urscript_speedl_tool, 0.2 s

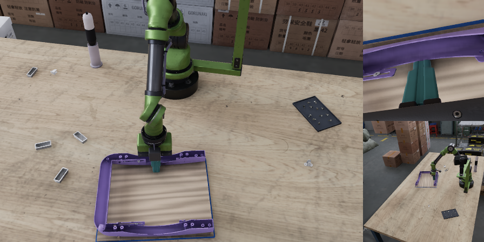R -75 938 735, 0 100 -1, 100 0 5, 0. Camera 961, 0 71 70, 100 0 0

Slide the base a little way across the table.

speedl(in_tool([0.044, 0.003, 0.000, 0.00, 0.00, 0.00]), a=5)
rq_move(255)
